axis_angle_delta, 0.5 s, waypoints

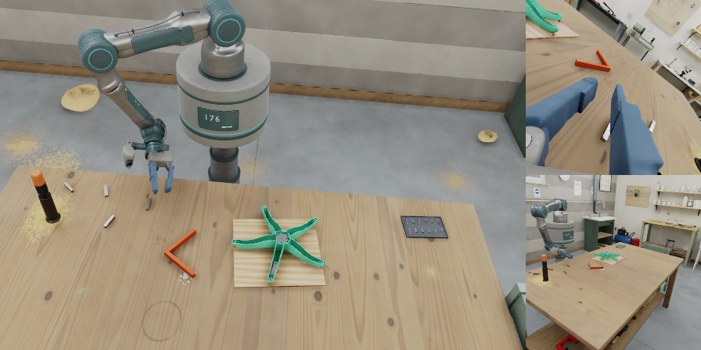R 387 -183 84, 93 24 -26, 31 -92 26, 26. Base. Camera 1497 188 1283, -71 -1 -70, -7 100 6

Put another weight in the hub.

position: -1.2 -3.7 -2.0; rotation: 0.49 0.15 -0.86 18.2
